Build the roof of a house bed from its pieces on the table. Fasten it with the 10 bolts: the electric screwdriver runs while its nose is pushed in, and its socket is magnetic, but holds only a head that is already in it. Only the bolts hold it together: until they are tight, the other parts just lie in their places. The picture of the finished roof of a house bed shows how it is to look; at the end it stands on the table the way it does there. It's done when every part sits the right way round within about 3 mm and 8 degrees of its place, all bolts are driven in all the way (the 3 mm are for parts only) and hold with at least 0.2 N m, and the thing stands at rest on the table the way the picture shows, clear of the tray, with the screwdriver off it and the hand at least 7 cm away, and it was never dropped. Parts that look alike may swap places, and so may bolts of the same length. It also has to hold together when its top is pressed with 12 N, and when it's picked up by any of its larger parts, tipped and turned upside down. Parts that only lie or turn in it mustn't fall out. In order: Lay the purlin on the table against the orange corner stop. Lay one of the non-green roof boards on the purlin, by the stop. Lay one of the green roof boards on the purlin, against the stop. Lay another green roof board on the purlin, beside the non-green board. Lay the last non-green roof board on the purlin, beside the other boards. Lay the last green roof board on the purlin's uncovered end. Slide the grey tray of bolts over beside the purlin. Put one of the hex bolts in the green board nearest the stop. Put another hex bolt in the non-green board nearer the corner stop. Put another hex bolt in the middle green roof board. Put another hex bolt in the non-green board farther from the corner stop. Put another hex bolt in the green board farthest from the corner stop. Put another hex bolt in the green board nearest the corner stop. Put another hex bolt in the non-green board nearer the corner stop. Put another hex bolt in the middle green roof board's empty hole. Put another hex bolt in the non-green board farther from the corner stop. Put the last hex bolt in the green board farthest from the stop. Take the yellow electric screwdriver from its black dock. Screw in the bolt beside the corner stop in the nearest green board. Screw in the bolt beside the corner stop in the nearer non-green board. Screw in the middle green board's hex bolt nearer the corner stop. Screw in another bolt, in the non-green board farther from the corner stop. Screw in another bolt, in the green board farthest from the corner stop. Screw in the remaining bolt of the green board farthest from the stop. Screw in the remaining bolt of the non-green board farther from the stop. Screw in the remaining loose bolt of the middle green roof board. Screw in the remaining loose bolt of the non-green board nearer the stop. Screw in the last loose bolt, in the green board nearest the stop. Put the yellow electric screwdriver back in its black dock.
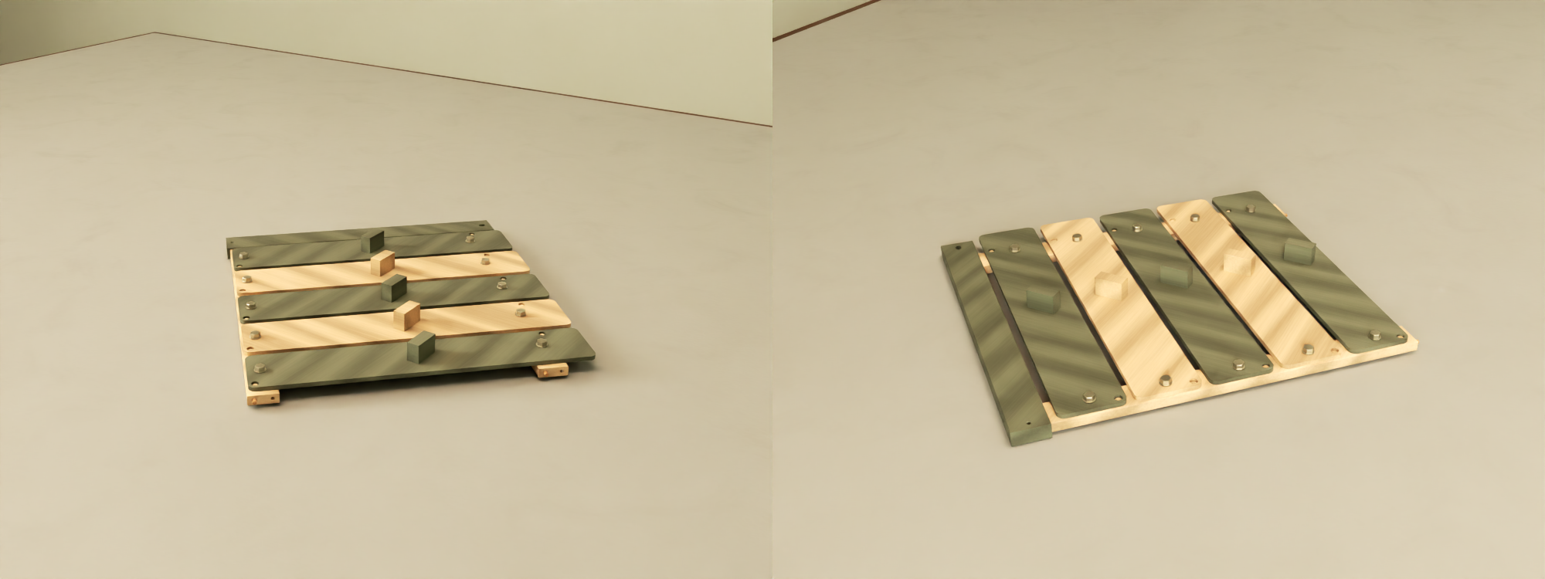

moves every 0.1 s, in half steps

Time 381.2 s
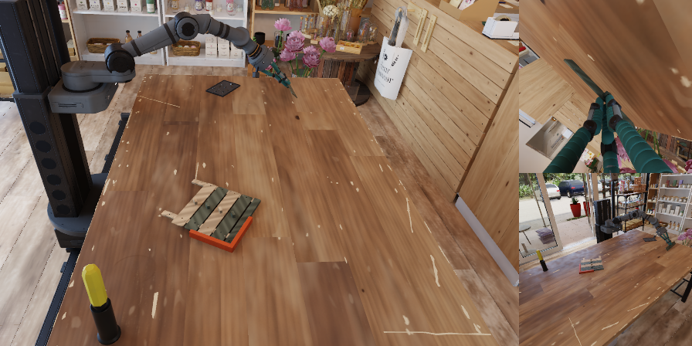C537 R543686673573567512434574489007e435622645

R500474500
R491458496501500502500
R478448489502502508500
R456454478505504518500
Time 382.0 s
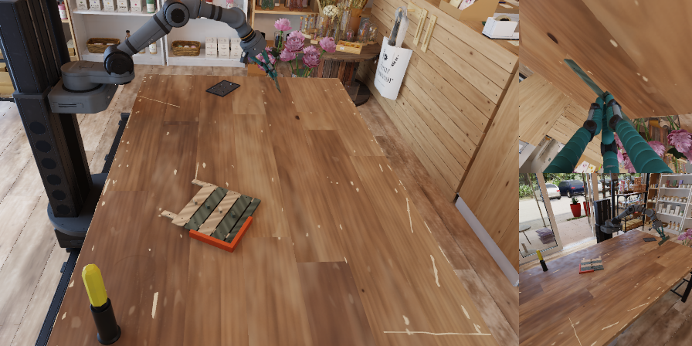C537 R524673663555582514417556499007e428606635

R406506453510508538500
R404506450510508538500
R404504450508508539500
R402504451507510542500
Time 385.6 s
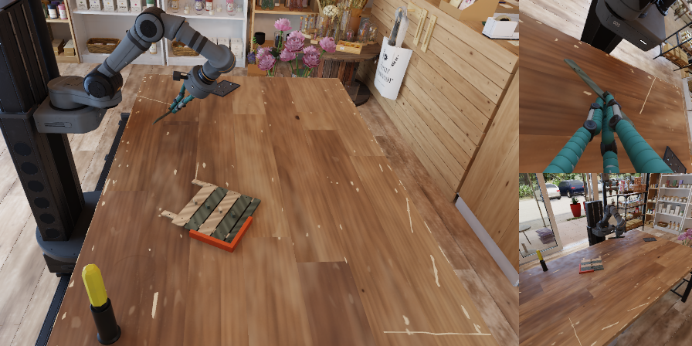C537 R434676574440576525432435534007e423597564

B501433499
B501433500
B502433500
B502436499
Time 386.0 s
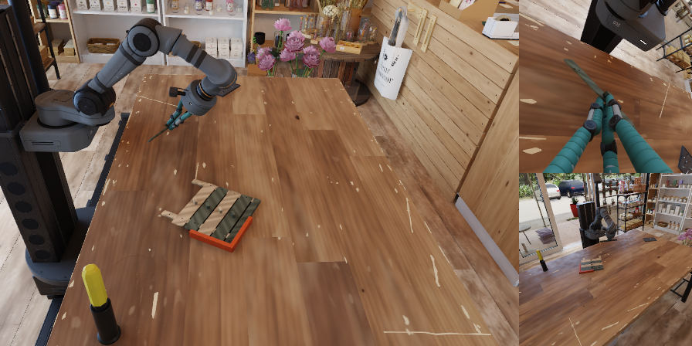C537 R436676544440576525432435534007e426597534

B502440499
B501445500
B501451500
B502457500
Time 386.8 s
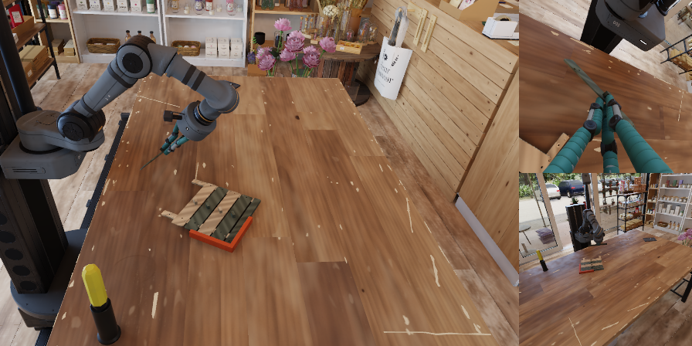C537 R439676509440576525432435534007e429597497

hold
hold
hold
hold
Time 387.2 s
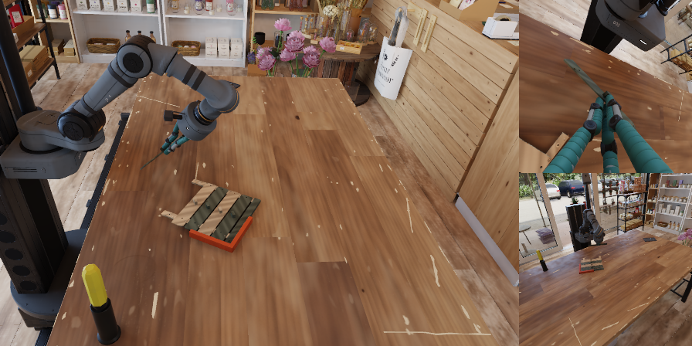C537 R439676510440576525432435534007e429597497

hold
hold
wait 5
R500506500
R501516502
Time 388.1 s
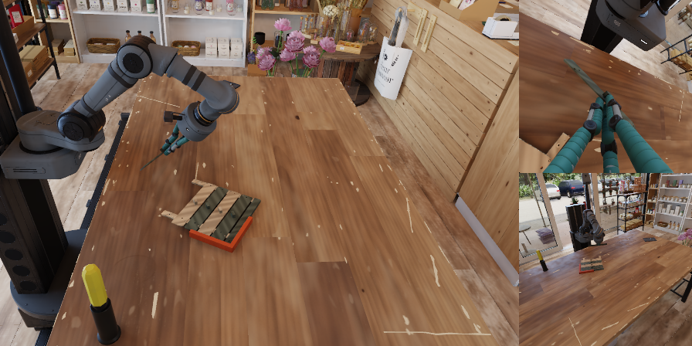C537 R439677510440576525432435534007e429597497

R502528504
R503542505
R501550506
R499552503
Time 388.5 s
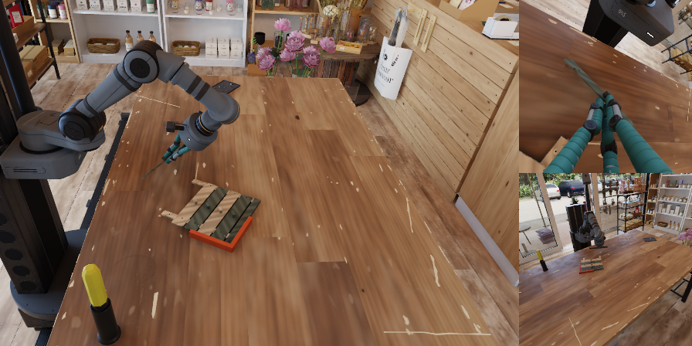C537 R439687511440576525432435534007e432601497

R498546501
R500532500
R501518502
hold
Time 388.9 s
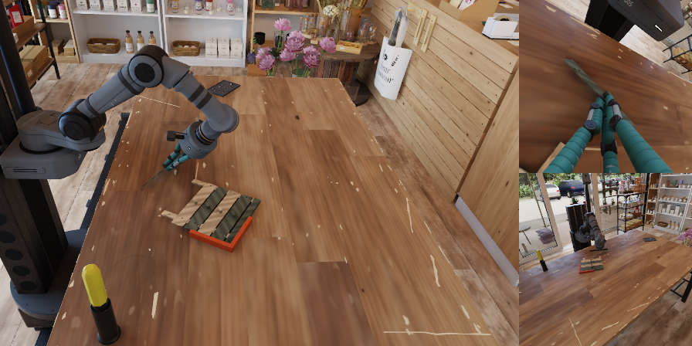C537 R439693511440576525432435534007e435603497

hold
hold
hold
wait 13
R500502500
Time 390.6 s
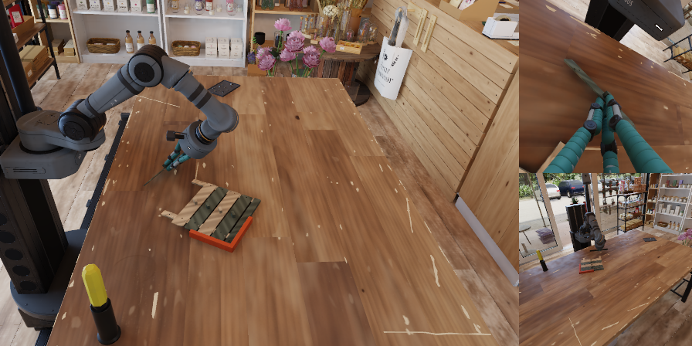C537 R439693511440576525432435534007e435603497

R499508498500498500500
R497508499500498500513
hold
hold
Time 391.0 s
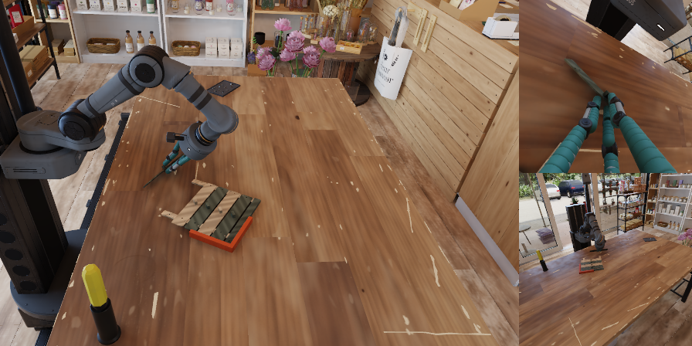C537 R439694511440576525432435534021e435604497

hold
R504502498
R507504496
R511504494
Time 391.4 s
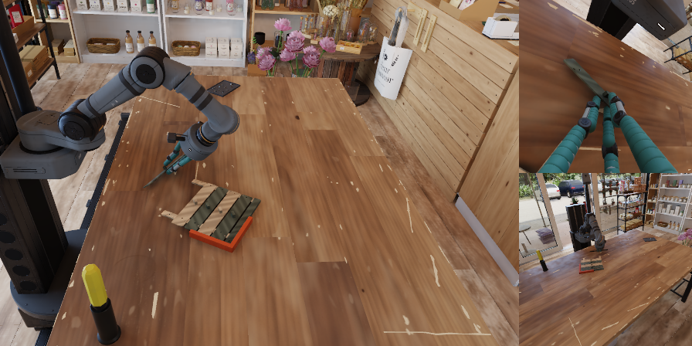C537 R440695511440576525432435534020e436604497

R510504492
R511504494
R511504494
R511504494
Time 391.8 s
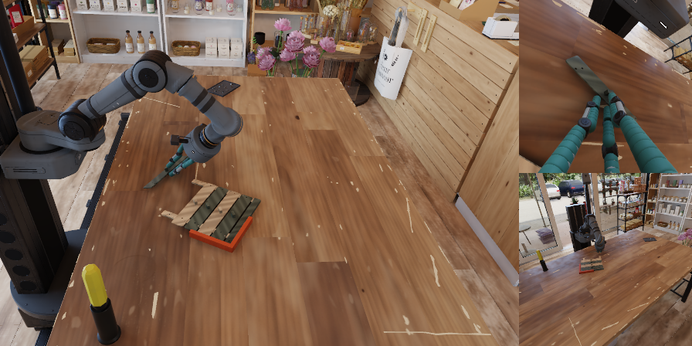C537 R442695509440576525431435534020e437606496

R511502494
R509500495
R509500495
R507498496
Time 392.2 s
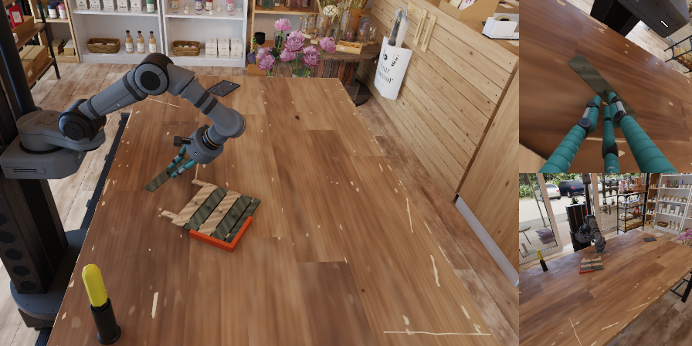C537 R444695508440576525432435534020e438608496

hold
hold
hold
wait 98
R502496499
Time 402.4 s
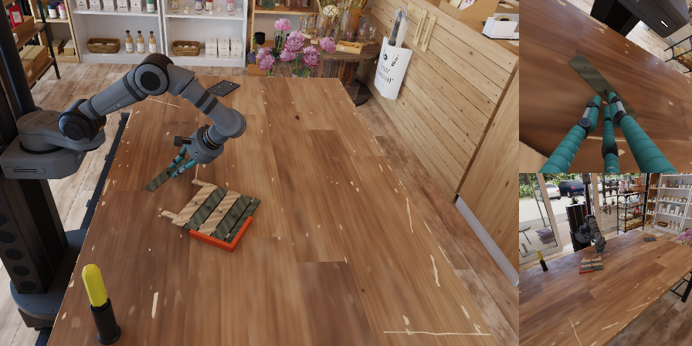C537 R444695508440576525432435534020e438608496

R505480497
R507464496499500498504
R503458496498498492500
R495462498496496484500
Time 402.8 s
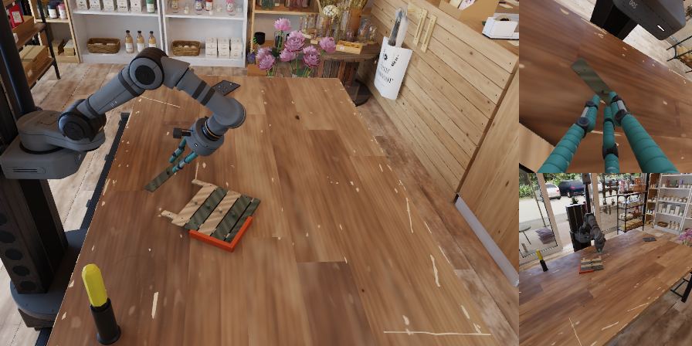C537 R445688507444579523428439534024e435604496

R488478502495492473497
R483496502492488465500
R483502502490488462500
R485502501490488460500
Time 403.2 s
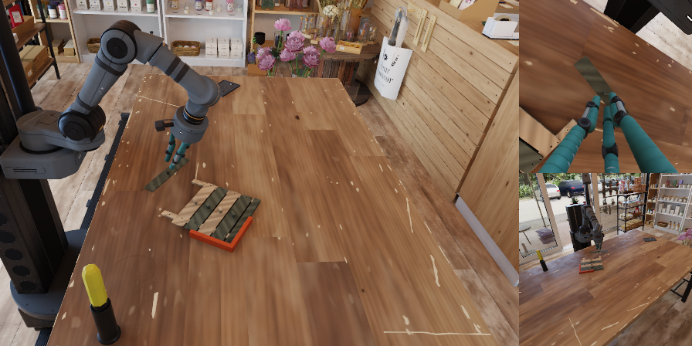C537 R442687508466593514412463530021e419590499

R485500501490486460500
R485502501489486463500
R483508502487486464500
R484518504487486468500
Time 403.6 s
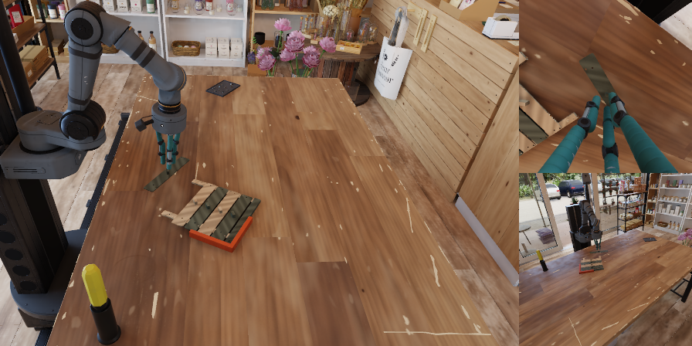C537 R438688509494600503403493522021e397580503

R490526503491490480500
R498528501
R500516500499500498500
hold
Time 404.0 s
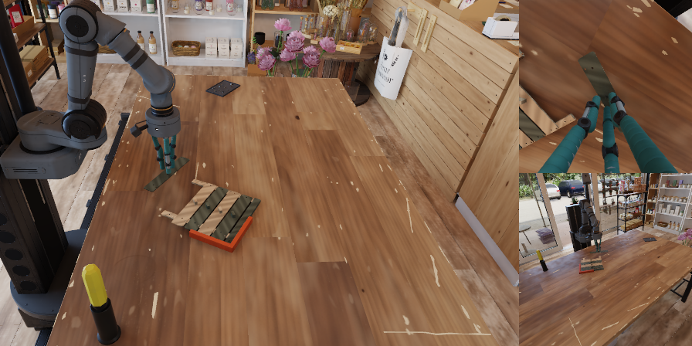C537 R437693509500600500402500520021e393579505

hold
hold
hold
hold
hold
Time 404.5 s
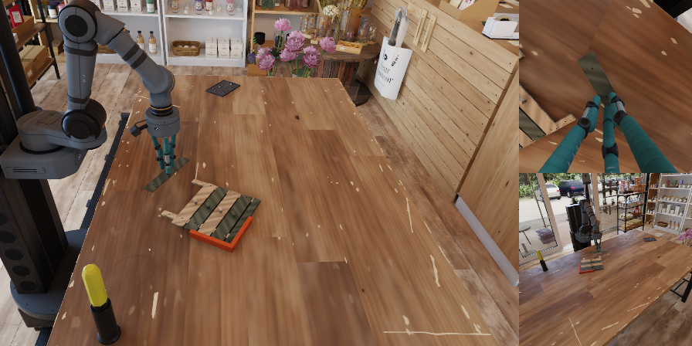C537 R437692509500600500402500520021e393579505

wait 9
R500504500
R497512499
R497520499
R500520500
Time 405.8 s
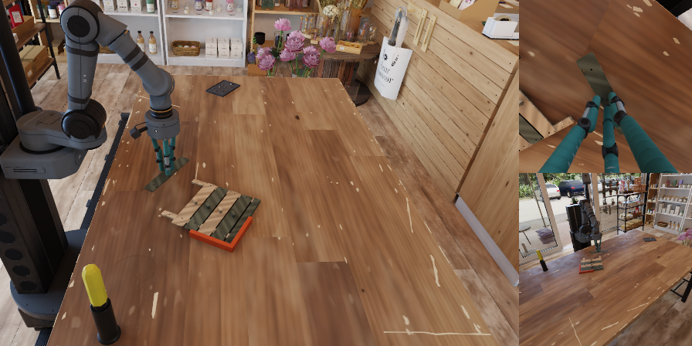C537 R437695509500600500402500520021e395580505

R500516500
R500508500
hold
hold
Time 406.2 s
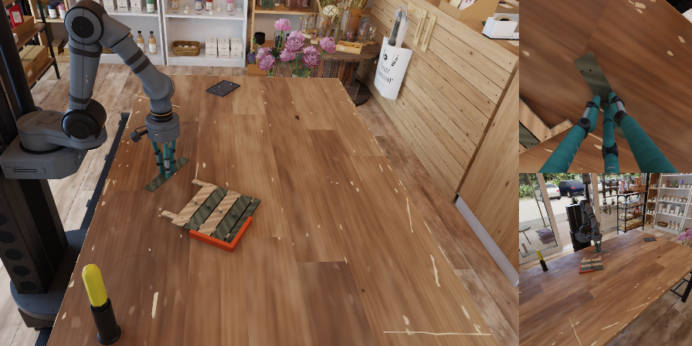C537 R437697509500600500402500520021e396580505

R500500500500500500487
hold
hold
hold
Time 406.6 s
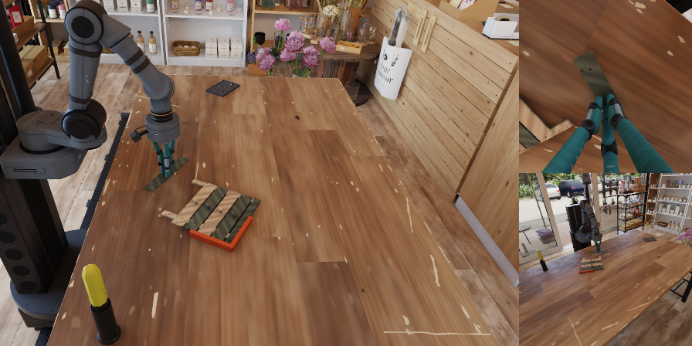C537 R437697509500600500402500520010e396580505

hold
R500500500500500500497
R500494500500500500497
R500484500500500500497
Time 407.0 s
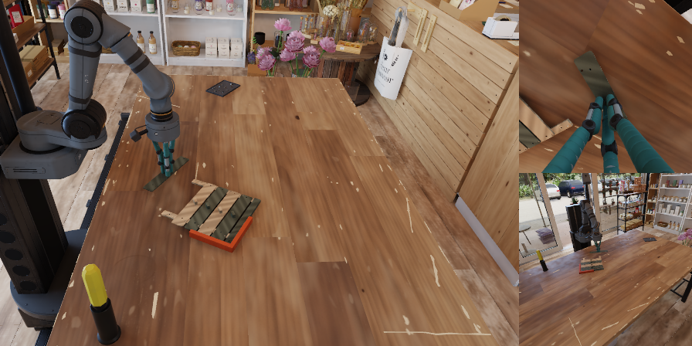C537 R437696509500600500402500520010e396580505

R501476502500500500497
R501474502
R500482500
R500492500
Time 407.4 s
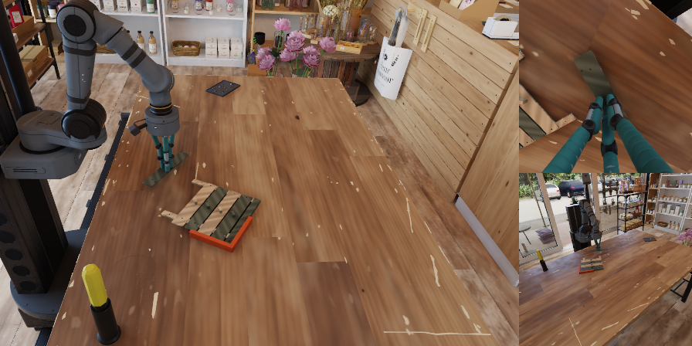C537 R437692509500600500402500520010e392579505

hold
hold
hold
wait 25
R502492499
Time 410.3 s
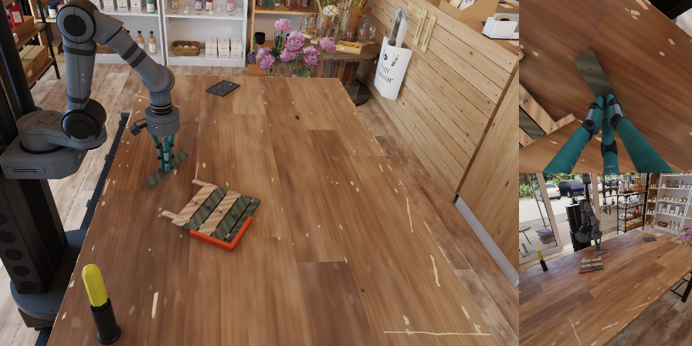C537 R437691509500600500402500520010e392579505

R501478497
R508466486500498500500
R520456466
R533464443501498502500
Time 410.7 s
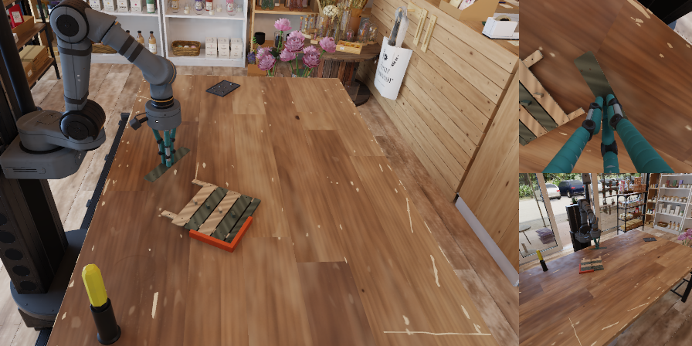C537 R440683504500600500402500519010e389579503

R540484423501496502500
R545500416
R546504418500496500500
R542508422
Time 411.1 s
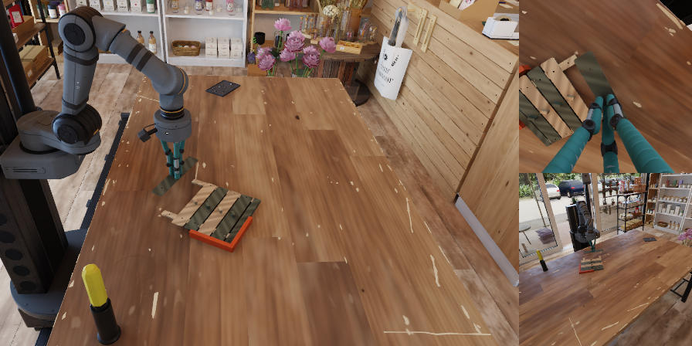C537 R449683486499600501401499516010e398581495

R533518432497498499500
R524524448497498499500
R517528468
R511528483
